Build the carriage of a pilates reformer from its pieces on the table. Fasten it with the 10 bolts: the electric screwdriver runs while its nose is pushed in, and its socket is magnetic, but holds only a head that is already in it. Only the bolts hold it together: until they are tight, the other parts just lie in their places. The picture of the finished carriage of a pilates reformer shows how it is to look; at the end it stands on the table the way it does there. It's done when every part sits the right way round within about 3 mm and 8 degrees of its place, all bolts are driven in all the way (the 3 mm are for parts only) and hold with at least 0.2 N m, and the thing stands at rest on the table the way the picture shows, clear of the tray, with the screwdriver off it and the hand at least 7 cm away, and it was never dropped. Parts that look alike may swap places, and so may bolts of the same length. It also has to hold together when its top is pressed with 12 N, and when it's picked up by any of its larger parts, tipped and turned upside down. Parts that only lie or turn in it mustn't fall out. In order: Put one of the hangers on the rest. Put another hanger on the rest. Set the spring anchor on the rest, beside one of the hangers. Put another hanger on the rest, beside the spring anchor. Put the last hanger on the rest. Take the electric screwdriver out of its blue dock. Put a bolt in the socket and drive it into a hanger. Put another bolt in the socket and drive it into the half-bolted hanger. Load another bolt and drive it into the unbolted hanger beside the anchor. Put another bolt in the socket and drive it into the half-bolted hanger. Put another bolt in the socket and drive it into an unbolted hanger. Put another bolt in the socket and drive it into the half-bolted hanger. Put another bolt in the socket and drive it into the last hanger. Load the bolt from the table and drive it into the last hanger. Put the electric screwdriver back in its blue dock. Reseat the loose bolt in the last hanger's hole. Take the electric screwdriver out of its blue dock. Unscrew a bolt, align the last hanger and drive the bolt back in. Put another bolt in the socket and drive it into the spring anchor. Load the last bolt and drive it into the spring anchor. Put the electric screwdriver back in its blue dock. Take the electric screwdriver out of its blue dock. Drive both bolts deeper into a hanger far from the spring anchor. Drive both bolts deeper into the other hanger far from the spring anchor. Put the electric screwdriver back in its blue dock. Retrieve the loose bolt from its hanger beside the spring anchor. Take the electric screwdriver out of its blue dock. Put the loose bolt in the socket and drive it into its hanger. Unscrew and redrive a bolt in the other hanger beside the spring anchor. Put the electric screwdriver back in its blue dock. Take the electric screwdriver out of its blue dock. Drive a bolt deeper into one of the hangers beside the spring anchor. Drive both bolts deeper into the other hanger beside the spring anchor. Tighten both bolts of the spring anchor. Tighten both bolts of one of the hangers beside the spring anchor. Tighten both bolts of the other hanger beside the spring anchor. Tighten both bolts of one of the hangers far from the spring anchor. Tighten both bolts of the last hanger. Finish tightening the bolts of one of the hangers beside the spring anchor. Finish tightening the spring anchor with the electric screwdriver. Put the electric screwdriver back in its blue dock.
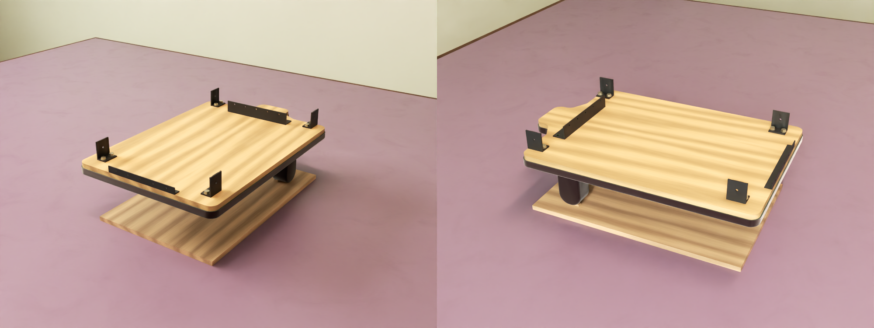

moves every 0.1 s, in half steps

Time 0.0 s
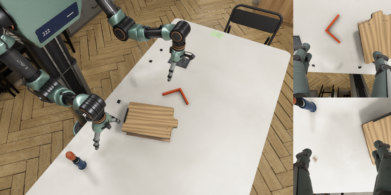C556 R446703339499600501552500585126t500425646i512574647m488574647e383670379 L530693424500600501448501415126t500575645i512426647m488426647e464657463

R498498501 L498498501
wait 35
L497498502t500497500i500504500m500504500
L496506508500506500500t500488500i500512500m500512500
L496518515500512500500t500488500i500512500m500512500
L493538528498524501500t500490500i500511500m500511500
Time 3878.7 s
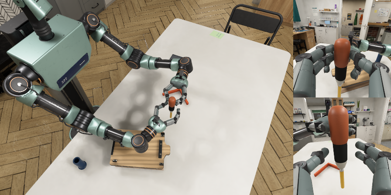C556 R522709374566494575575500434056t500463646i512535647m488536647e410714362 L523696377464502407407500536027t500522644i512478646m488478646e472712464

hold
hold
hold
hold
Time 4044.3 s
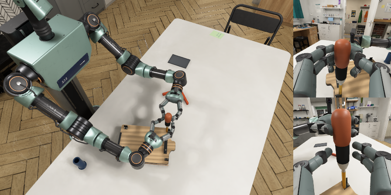C556 R516721360562498578579501438043t500470645i512530647m488530647e409711350 L518709362469505405405500531027t500523644i512478646m488478647e466715455

R496494501 L496490501
L497492502
R496492501 L498494501
R497492502500502500500 L498492501500502500500
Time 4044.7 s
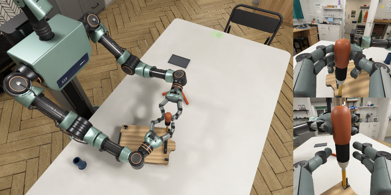C556 R515720360562498578578501438044t500470645i512530647m488530647e409711350 L518707362469505405405500531027t500523644i512478646m488478647e466715455

R497492502500504500500 L497490500500504500500
R497492502500508500500 L497490500500506500500
R497490502500508500500 L497492500500508500500
R495494504500506500500 L496492501500508500500
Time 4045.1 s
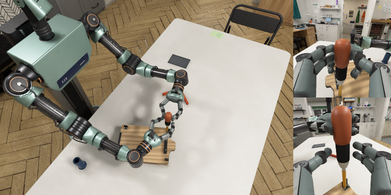C556 R515719360565498576576501435044t500470645i512530647m488530647e406714352 L518706362465505406406500535027t500523644i512478646m488478647e468713454

hold
R496498501 L497498502
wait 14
Lt500468484
hold
hold
hold
hold
hold
hold
hold
hold
Lm500527488
hold
hold
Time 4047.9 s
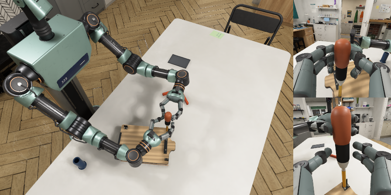C556 R515719360566498575575501434044t500470645i512530647m488530647e406715353 L517706362464505407407500536027t500523644i512478646m488478647e469712454

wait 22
Lm500528488
hold
hold
hold
hold
hold
R498496501 L498496501
R503496500500500497500 L504496499
R509498498t500503501i500496500m500495500 L509498498
R512500499t500504501i500495500 L512498499
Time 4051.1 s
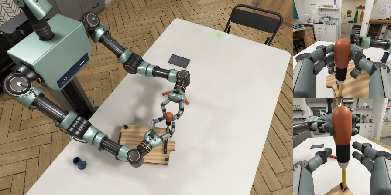C556 R517719359566497575575500434041t500471646i512528647m488528647e407714352 L519706362464505407407500537027t500523644i512478646m488478647e470710453

R512498499t500504500i500495500m500494500 L512500499
Rt500506500i500495500m500494500
R500498500t500506500i500495500m500494500
Rt500505500i500495500m500494500 Li500526489
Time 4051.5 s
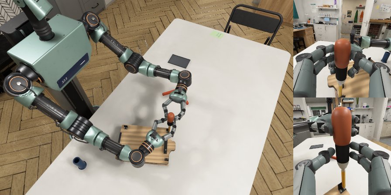C556 R518719359566497575575500434028t500477646i512523647m488522647e409712351 L521707361463505407407500537027t500523644i512478646m488479647e471709453

Rt500505500i500495500m500499500
Rt500506498i500496499m500495498
Rt500519492i500486495m500485494
Rt500530484i500477490m500475489
Rt500533482i500474488m500473488
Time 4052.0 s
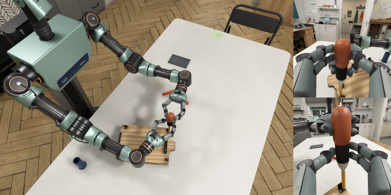C556 R518719359566497575575500434024t500480645i512521646m488520646e409712351 L521707361464505407407500536027t500523644i512478646m488479647e471709453

Ri500474489m500473489
R496496501
Rt500531483
hold
hold
hold
hold
hold
Ri500474489
hold
hold
hold
hold
hold
hold
hold
hold
Lt500468485
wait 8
Ri500473488
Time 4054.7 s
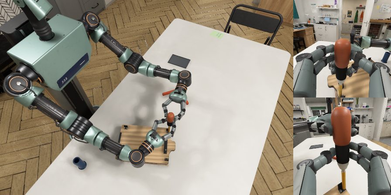C556 R518719359566497575575500434023t500481645i512521646m488520646e409712352 L521707361464505407407500536027t500523645i512478646m488479647e471709453

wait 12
Rt500531484
hold
hold
hold
hold
hold
hold
hold
hold
L498496501
R498498504 L501496504
R500498507 L503498508i500526490
R500500507
L501498504
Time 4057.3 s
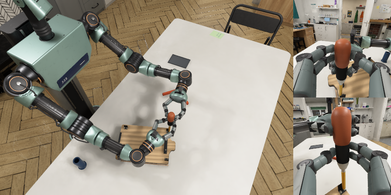C556 R519719360566497575575500434023t500481645i512521646m488520646e409712352 L521707362464505407407500536027t500523645i512479646m488479647e472708453

R497500500 L498498501t500468484
hold
R496500501 L497500500
R496502501
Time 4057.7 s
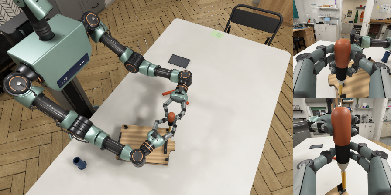C556 R519720360566497575575500434023t500481645i512521646m488520646e410711352 L521707362464505407407500536027t500523645i512479646m488479647e472708453

R496502501 L497500502
R496502501 L497500502
R494502502 L497500502
R496502501 L498500501
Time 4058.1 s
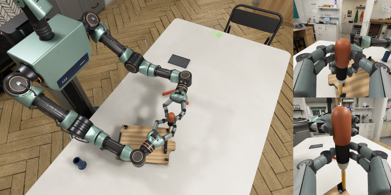C556 R519721360566497575575500434023t500481645i512521646m488520646e410711352 L521708362464505407407500536027t500523645i512479646m488479646e472708453

R496504501 L497502500
R496506501m500473488 L496504501
R496510501 L497508502
R497512502 L498510501
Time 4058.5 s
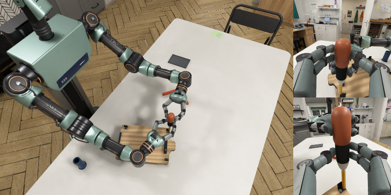C556 R519721360566497575575500434023t500481645i512521646m488520646e410711351 L521709362464504407407500536027t500523645i512479646m488479646e472708453

hold
R498504501t500530484 L498502501i500524490
R498498501498500501500i500472487m500472488 L500496503m500526489
R498494501t500530485 L500494503
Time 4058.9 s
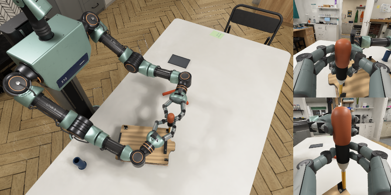C556 R519722360566497575575500434023t500481644i512521646m488520646e410710351 L521710362464505407407500536027t500524645i512479646m488480646e472708453

L498492501
R496494501 L496492501
R496494501 L496492501
hold
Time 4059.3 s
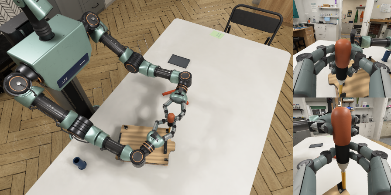C556 R519721360566498575575500434023t500481644i512521646m488520646e410711352 L521709362464505407407500536027t500524645i512479646m488479646e472708453

hold
hold
hold
hold
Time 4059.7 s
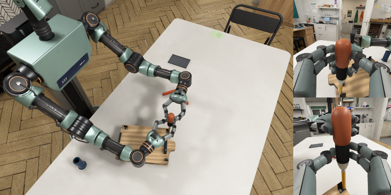C556 R519721360566498575575500434023t500481644i512521646m488520646e410711352 L521709362464505407407500536027t500524645i512479646m488480646e472708453

Lt500467483
Rt500529485i500474488m500474489
R498498501500496500500t500515495i500487496m500487496 L498494501500496500500
R500496500500488500500t500499500i500500501m500500501 L497494502500488500500
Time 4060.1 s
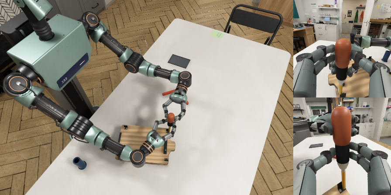C556 R519721360566498575575500434023t500481645i512521646m488520646e410710351 L521709362465505407407500535027t500524645i512479646m488479646e471709453

R498496501500488500500t500498500i500502500m500502500 L497494502499488498500t500467484
R497494502t500498500i500503500m500503500
Rt500498499i500504499m500504499 L497492502
Rt500492500i500508500m500508500 L497492502500500500500
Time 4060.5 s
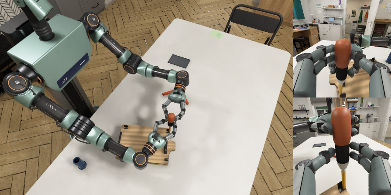C556 R519721360561498579579500439029t500477645i512524646m488524647e413705349 L521709362470505405405500530027t500523645i512479646m488479646e468712455

Rt500492500i500506500m500506500 Lm500527488
R498494504 L497492502
Rm500502500 L497492502
R495492504 L497490502
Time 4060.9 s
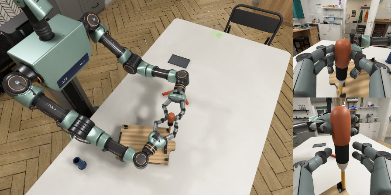C556 R520721360561498579579500439043t500470645i512529646m488529647e414705349 L521708362470505405405500531027t500523645i512479646m488479646e468712455

R494492502
R494492502 L497490502
R496490501500502500500 L497490502500502500500
R495490504500504500500 L497488502500506500500
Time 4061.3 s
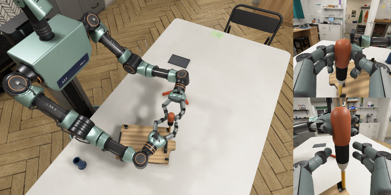C556 R519720360562498579579500438043t500469645i512529646m488530647e413706349 L521708362469505405405500531027t500524645i512479646m488479646e469712455

R495490504500508500500 L500488503500508500500
R495492504500508500500 L500486503499508498500
R494492502500506500500 L500488503500506500500
hold
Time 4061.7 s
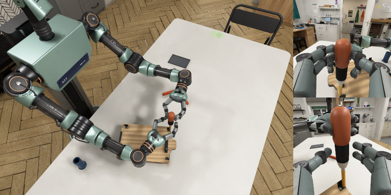C556 R519719360566498576576500434043t500469645i512529646m488530647e410711351 L521706362464505407407500536027t500523645i512479646m488479646e471709453

L497494502
hold
hold
hold
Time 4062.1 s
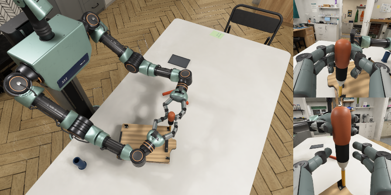C556 R519719360566498575575500434043t500469645i512529646m488530647e410711352 L522706362464505407407500536027t500523645i512479646m488479646e472708453

R497498502 L496498501
R497500502 L496502501
R496504501 L496504501
R496504501 L496504501
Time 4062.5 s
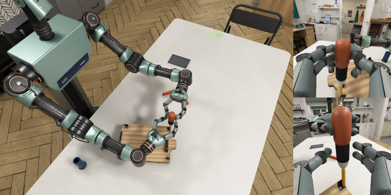C556 R519719360566498575575500434043t500469645i512529646m488530647e410711352 L522707363464505407407500536027t500523645i512479646m488479646e472708453

R494504499 L493504500i500525490
R494502499 L492504499
R497504500499496498500 L490506497500496500500
R497502500499490498500 L489506498500490500500
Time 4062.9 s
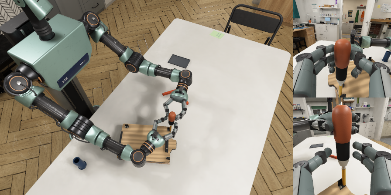C556 R519721360565498576576500435043t500469645i512529646m488530647e411710351 L522708363465505406406500535027t500523645i512478646m488479646e471709454

R496498498500490500500 L489504498500490500500
R493498498500494500500
R493496500
L489500496
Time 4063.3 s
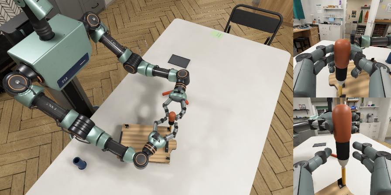C556 R519721360561498579579500439043t500469645i512529646m488530647e414705348 L522708363470505405405500530027t500523644i512478646m488478646e469712455

hold
L489500496
R494494502 L489498496
hold
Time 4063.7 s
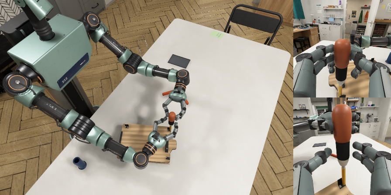C556 R519721360561498579579500439043t500469645i512529646m488530647e413705349 L522708363470505405405500530027t500523644i512478646m488478646e469712455

R494492499 L492498496i500526489
R494492499 L492498496
R496490501 L493496498
R496492501 L493494498
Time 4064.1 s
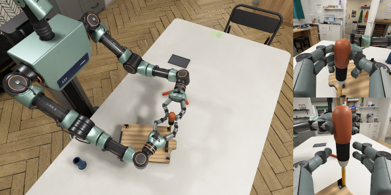C556 R519720360561498579579500439043t500469645i512529646m488530647e413705349 L522707363470505405405500530027t500523644i512478646m488478646e469712455

R496492501500502500500 L494492499500502500500
R496490501500506500500 L494490499500506500500
R494490502500508500500 L494490499500508500500
R492490503502508499500 L494488499500508500500
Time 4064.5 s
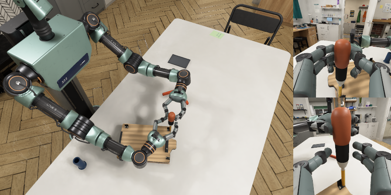C556 R519719360564498577577500436043t500469645i512529646m488530647e411709350 L522707362466505406406500534027t500523644i512478646m488478646e470710454

R494492502502506499500 L497490500500506500500
hold
hold
hold
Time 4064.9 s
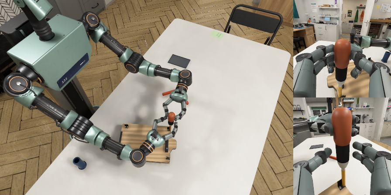C556 R519719360566498575575500434043t500469645i512529646m488530647e410711352 L521706362464505407407500536027t500523644i512478646m488478646e472708453

hold
hold
R496500501 L497496502
R496502501 L497500502
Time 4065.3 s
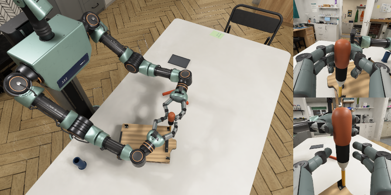C556 R519719360566497575575500434043t500469645i512529646m488530647e410711351 L521706362464505407407500536027t500523644i512478646m488478646e472708453

R497504502 L497502502i500526489
R497502502 L496504501
R497502502 L494504499t500469485
R496504501 L494506499
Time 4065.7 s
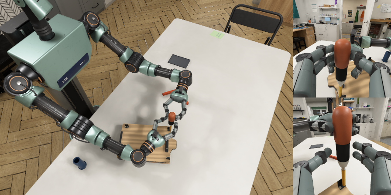C556 R519720360566498575575500434043t500469645i512529646m488530647e410711351 L522707362464505407407500536027t500523644i512478646m488478646e472708453

R497504500500494500500 L492506499500492500500
R499504498500484500500 L492506499500484500500
R496498498500484500500 L492506499500486500500
R494496499
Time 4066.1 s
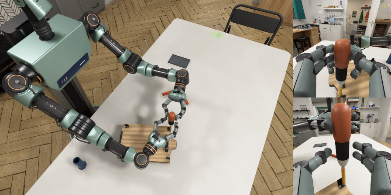C556 R520721360560497580580500440043t500469645i512530646m488530647e415702347 L522708363471504404404500529027t500523644i512478646m488479646e468713455

hold
L494498499
R497494502
L497496502
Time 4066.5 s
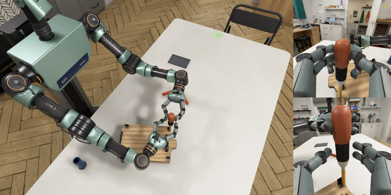C556 R519721360559497581581500441043t500469645i512530646m488530647e416701347 L521708362472505404404500528027t500523644i512478646m488478646e467714455

R495492504
hold
R494494502
R496492501 L497494502
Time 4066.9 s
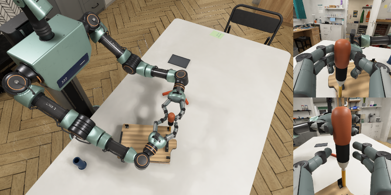C556 R519721360559498581581500441043t500469645i512530646m488530647e415702347 L521708362472505404404500528027t500523644i512478646m488478646e467714455

L497492502
R496492501 L498490501
R497492502499504498500 L497490500500502500500
R495490504499508498500 L497490500500508500500
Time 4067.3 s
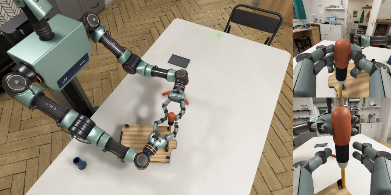C556 R519720360560498580580500440043t500469645i512530646m488530647e415703348 L521707362471505404404500529027t500523644i512478646m488478646e468713455

R494492505500512500500 L497490500500512500500
R492490503500512500500 L500488500500512500500
R494492502500508500500 L498490501500508500500
hold
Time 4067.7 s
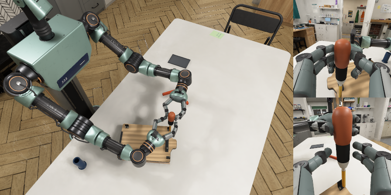C556 R519718360566498575576500434043t500469645i512530646m488530647e410711352 L521706362464505407407500536027t500523644i512478646m488478646e472708453

hold
R496498501
hold
hold
Li500527489
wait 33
Li500527488
hold
hold
hold
hold
hold
hold
hold
hold
hold
hold
hold
hold
hold
hold
hold
hold
hold
hold
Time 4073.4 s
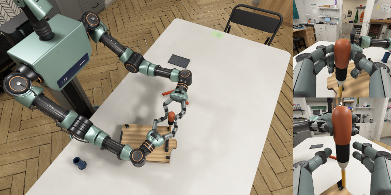C556 R519719360566498575575500434043t500469645i512530646m488530647e410711352 L521706362464505407407500536027t500523644i512478646m488479646e472708453

R497496502503502500500
R498498504 L498496504
R501498504503502500500 L499496506
R504498505501500502500t500504501i500495500m500495500 L500498507
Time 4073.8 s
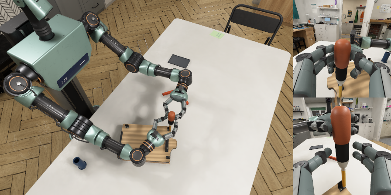C556 R520719360567497574575501433043t500470645i512529646m488530647e409712352 L522706363464505407407500536027t500523644i512478646m488479646e472708453

R503498508501500502500 L502500506
Rt500504500m500495500
R498500504t500505500i500495500m500495500 L500496503
Rt500505500i500496500m500495500
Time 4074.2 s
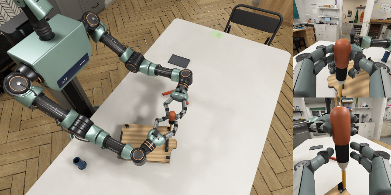C556 R520719361567497575575502433032t500475645i512524646m488524647e410711352 L522706363464505407407500536027t500523644i512478646m488479646e472708454

Rt500505500i500496500m500495500
Rt500505500i500496500m500495500
Rt500501500i500495500m500499500
Rt500511496i500492498m500491497
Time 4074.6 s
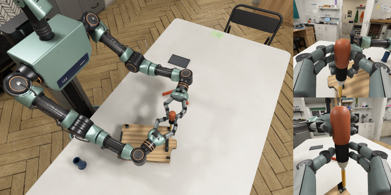C556 R520719361567497575575502433027t500478646i512521647m488521647e410711352 L522706363464505407407500536027t500523644i512478646m488479646e472708454

Rt500524489i500483493m500482493
Rt500534481i500474488m500473488
hold
Rt500532483
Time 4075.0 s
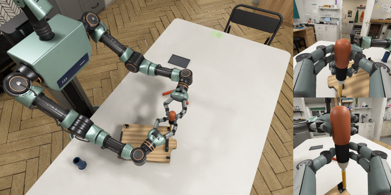C556 R520719361567497574574502433023t500480644i512520646m488520646e410711352 L522706363464505407407500536027t500523645i512479646m488479646e472708454

hold
Ri500474489
hold
hold
hold
hold
hold
hold
hold
hold
hold
hold
hold
hold
hold
hold
Rt500531484
hold
hold
hold
hold
hold
Ri500474488
hold
hold
hold
hold
hold
hold
Rm500473488
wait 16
R497496502 L497498502
R498498504i500473488 L496498505
R498498507 L498498507
R496498505
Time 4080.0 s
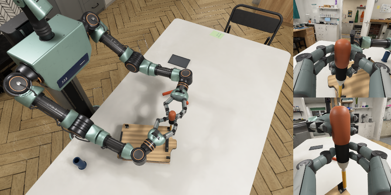C556 R521719362567497574574502433023t500480644i512520646m488520646e410711353 L523707364464505407407500536027t500523645i512479646m488479646e472708454

R497500502 L498498504
R496502501 L497500500
R496502501 L497500500
R494502499 L497500500m500527489
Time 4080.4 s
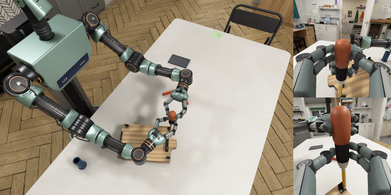C556 R521720362567497574574502433023t500480644i512520646m488520646e410711353 L523707364464505407407500536027t500523645i512479646m488479646e472708454

R496502501t500531485 L497500502
R496502501 L496500501
R497502502 L496500501
R496502501 L496500501
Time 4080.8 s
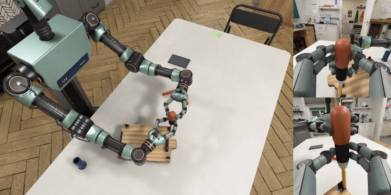C556 R521721362567497574574502433023t500480645i512520646m488520646e410711353 L523708364464505407407500536027t500523645i512479646m488479646e472708454

R496504501 L496502501
R497506502 L497506502
R497510502t500531484 L498508501
R497512502 L498510501
